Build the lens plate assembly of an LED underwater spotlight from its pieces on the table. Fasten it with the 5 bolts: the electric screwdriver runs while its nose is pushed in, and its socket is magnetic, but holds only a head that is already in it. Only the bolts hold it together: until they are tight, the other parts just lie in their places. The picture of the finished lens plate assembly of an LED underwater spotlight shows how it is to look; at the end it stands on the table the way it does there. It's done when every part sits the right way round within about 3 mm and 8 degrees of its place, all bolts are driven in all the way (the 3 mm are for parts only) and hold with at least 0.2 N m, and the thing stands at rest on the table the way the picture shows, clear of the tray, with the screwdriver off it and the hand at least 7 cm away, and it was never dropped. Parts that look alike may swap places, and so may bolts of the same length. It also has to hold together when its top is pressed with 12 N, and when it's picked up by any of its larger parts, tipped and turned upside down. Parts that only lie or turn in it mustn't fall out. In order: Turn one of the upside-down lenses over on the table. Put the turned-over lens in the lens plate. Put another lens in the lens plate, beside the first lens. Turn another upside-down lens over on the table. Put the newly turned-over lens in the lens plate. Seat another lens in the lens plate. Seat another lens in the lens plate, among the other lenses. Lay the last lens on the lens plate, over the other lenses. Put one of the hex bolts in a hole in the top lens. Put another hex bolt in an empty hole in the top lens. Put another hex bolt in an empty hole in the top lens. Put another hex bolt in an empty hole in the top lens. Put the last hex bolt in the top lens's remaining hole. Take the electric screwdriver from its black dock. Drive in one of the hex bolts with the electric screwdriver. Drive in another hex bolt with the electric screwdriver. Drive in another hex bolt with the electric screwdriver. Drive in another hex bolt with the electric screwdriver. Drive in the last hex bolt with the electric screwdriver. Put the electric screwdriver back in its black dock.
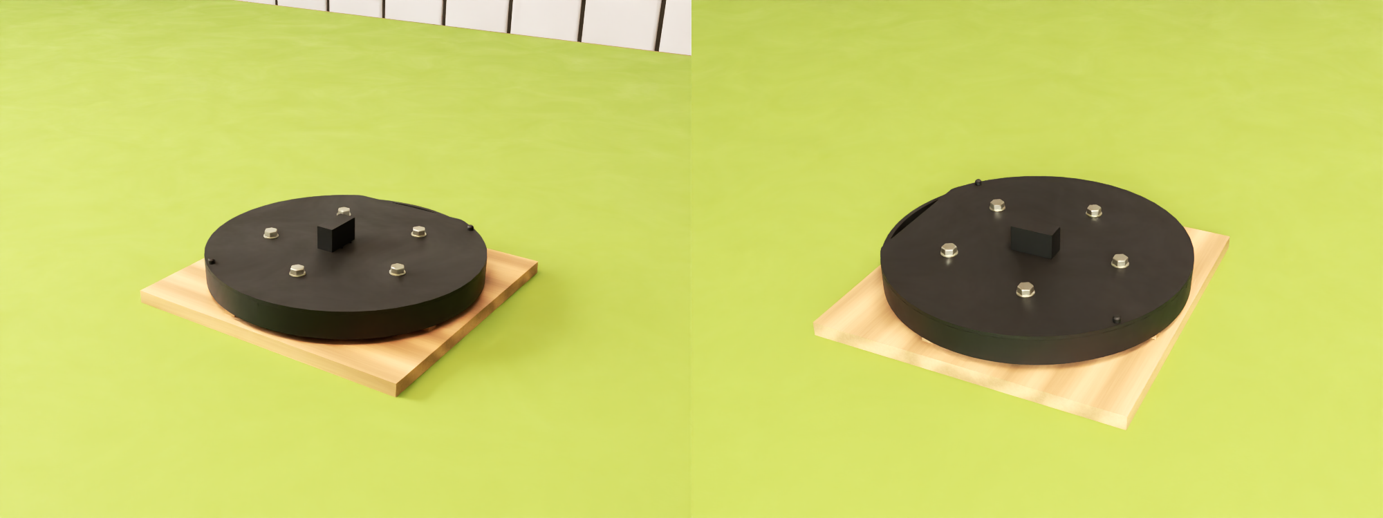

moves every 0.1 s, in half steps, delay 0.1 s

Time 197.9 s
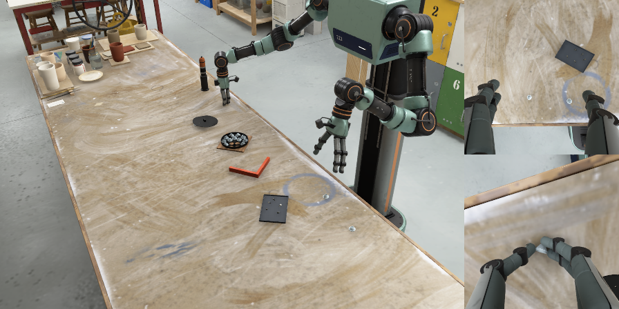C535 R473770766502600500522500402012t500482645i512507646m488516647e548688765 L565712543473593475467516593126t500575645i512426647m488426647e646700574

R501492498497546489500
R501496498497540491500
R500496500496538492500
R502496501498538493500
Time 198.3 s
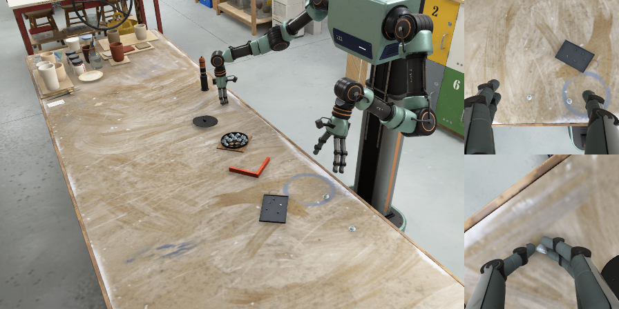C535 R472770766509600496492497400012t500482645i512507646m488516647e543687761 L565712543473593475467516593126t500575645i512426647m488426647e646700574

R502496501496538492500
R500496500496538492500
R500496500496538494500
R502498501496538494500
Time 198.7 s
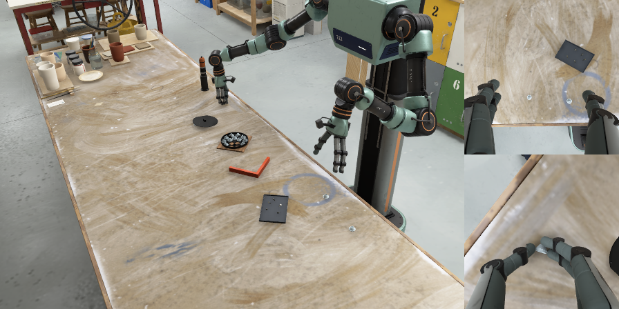C535 R472769766513599491464496407012t500482645i512507646m488516647e539684759 L565712543473593475467516593126t500575645i512426647m488426647e646700574

R504498501494538494500
R502496501493538496500
R502496501493538496500
R502496501493536496500
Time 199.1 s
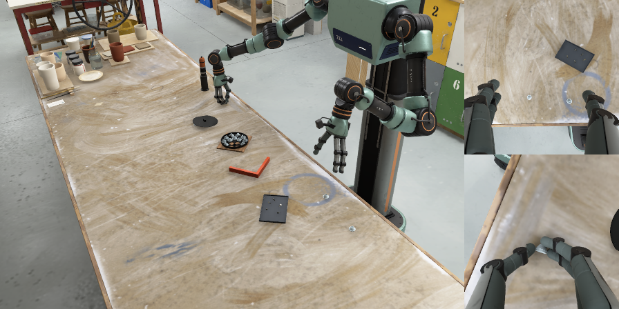C535 R472769766513598483440494420012t500482645i512507646m488516647e537682758 L565712543473593475467516593126t500575645i512426647m488426647e646700574

R501496498493538496500
R502496501492538497500
R504496501492538497500
R504496501492536497500
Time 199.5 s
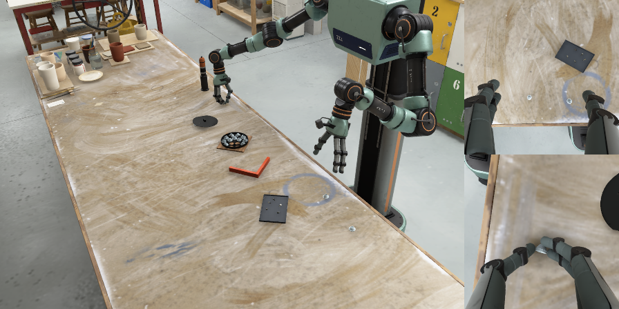C535 R472769766510596475421492440012t500482645i512507646m488516647e536681759 L565712543473593475467516593126t500575645i512426647m488426647e646700574

R502496501492536499500
R504498499492538499500
R504498499492538499500
R502496501491538501500
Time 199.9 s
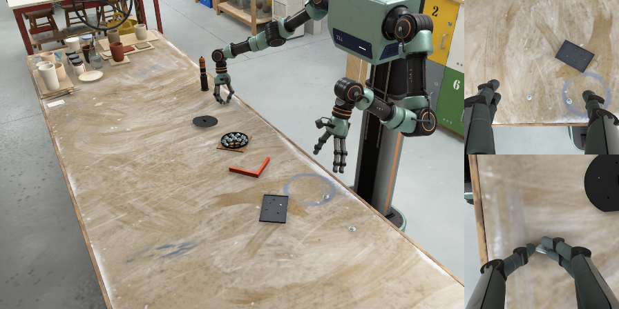C535 R472769766503595468407491463012t500482645i512507646m488516647e540682763 L565712543473593475467516593126t500575645i512426647m488426647e646700574

R502496501491538501500
R503498499491538501500
R503496499491536503500
R503496499489536503500
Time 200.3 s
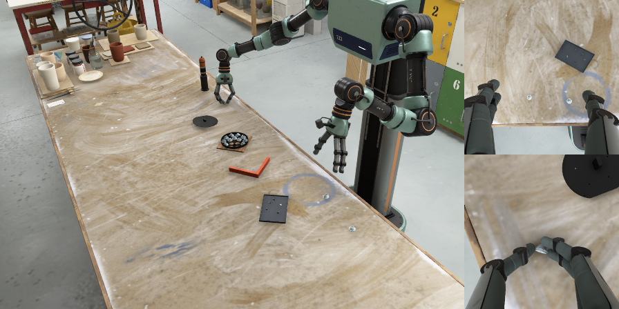C535 R472769765493592462401489490012t500482645i512507646m488516647e546683769 L565712543473593475467516593126t500575645i512426647m488426647e646700574

R504498499486536504500
R504498501483534507500
R506500502480532510500
R506500502479530512500
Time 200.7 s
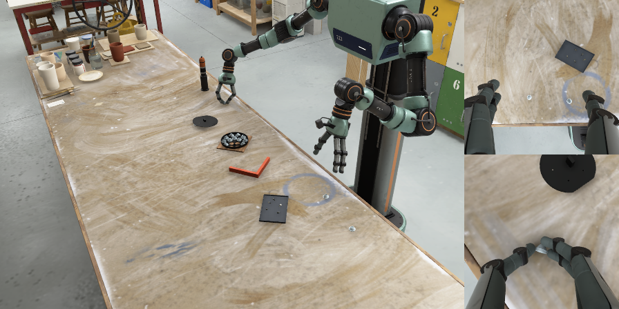C535 R472769765480588456402486516012t500482645i512507646m488516647e553683775 L565712543473593475467516593126t500575645i512426647m488426647e646700574

R506500502478530514500
R504498501478530514500
R504500501480530515500
R504500501482530517500
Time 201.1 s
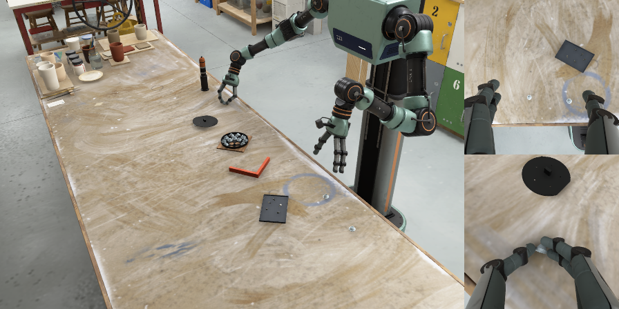C535 R472769765462578450410482539012t500482645i512507646m488516647e560683780 L565712543473593475467516593126t500575645i512426647m488426647e646700574

R506500500481526519500m500498499
R508502501478520520500
R508504503475510523500
R505504504476504528500
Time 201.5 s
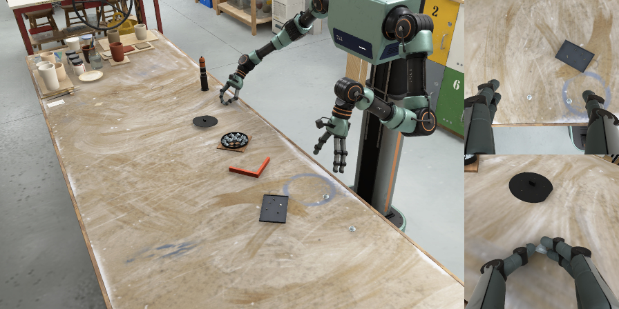C535 R472770766445565448421478556012t500482645i512507646m488515646e567684783 L565712543473593475467516593126t500575645i512426647m488426647e646700574

R503504503479500525500
R502502501485500518500
R503502499491500509500
R503502499
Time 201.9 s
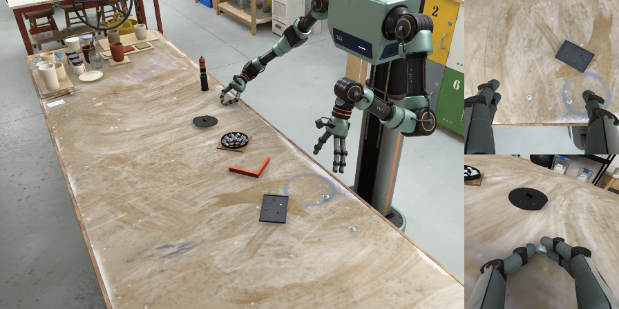C535 R472770766436548440425474560012t500482645i512507646m488515646e565690776 L564712543473593475467516593126t500575645i512426647m488426647e646700574

R503500499499500502500
hold
Rt500501500m500499500
R502498501t500499500i500501500m500501500
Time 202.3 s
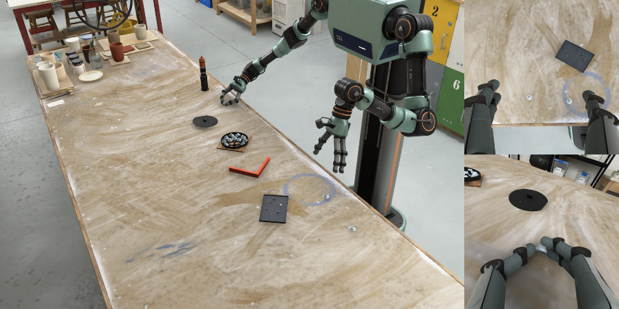C535 R473771766435547440425473560012t500482645i512507646m488516646e564691775 L565712543473593475467516593126t500575645i512426647m488426647e646700574

Rt500498500i500502500m500502500
Rt500496500i500504500m500504500
Rt500495500i500505500m500505500
Rt500495500i500514500m500505500
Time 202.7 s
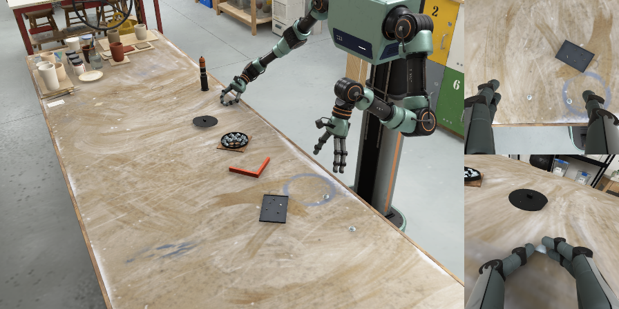C535 R473771766435547440425473560017t500479645i512509646m488518646e564691775 L565712543473593475467516593126t500575645i512426647m488426647e646700574

Rt500498500i500513501
Rm500502500
hold
Rm500501500
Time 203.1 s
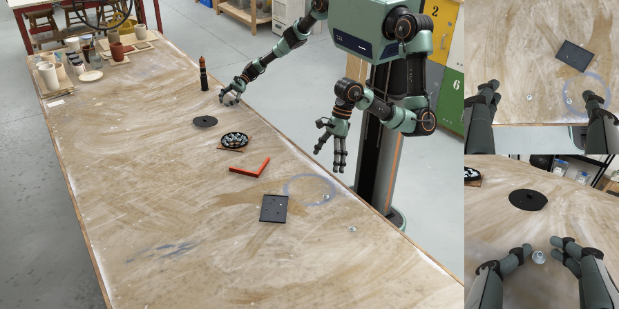C535 R473771766435547440425473560029t500476645i512522647m488522646e564691775 L565712543473593475467516593126t500575645i512426647m488426647e646700574

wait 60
R503496499501500498500
R501492498503500497500
R500486500506500494500
R500482500509498492500t500504500i500496500m500496500
